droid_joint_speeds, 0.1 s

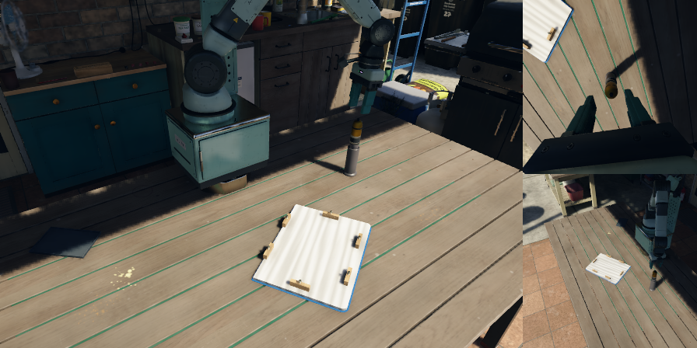R joints -64 31 -2 103 0 51 -18, 221 375 250, -2 -8 -100, -98 18 1, 52. Camera 930 -479 697, -69 47 -55, 56 83 1

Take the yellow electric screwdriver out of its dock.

[0.01, 0.04, 0.02, 0.03, 0.00, -0.08, -0.01, 0.45]
